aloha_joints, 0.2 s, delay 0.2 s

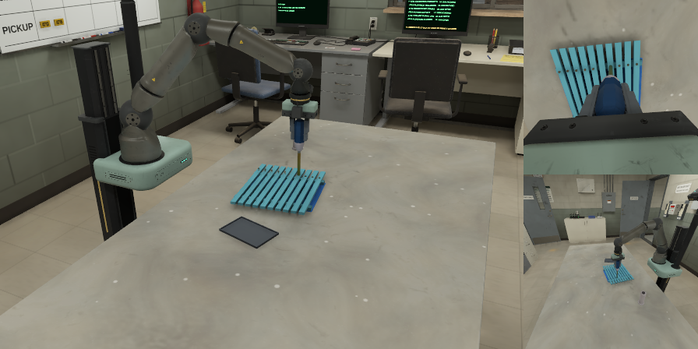R joints -27 35 -17 82 11 65 92, 598 161 170, 0 0 -100, 99 12 0, 33. Torso joints 433. Base. Camera 1155 -1228 725, -41 81 -42, 90 44 -2
[-0.476, 0.605, -0.295, 1.438, 0.186, 1.129, 1.600, 0.30, 0.433, 0.000, 0.000, 0.000]

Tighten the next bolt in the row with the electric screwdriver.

[-0.475, 0.612, -0.294, 1.443, 0.187, 1.120, 1.599, 0.21, 0.432, 0.000, 0.000, 0.000]
